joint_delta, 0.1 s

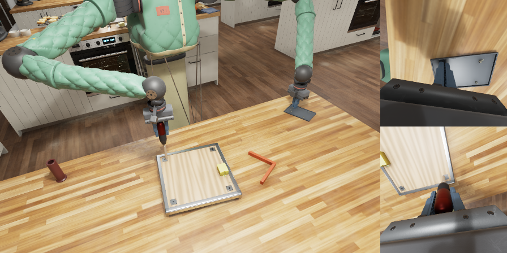R joints 72 55 -91 117 -106 81 -107, 656 -241 203, 0 -1 -100, -17 -99 1, 32. L joints 65 78 -106 106 71 -53 129, 544 575 15, 0 0 -100, 100 8 0, 2. Torso joints 820. Base. Camera 1390 -357 821, -74 24 -63, 36 93 -7

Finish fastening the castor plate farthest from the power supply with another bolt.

R500500500501500500500468 L504507505510497493502498 B500500500
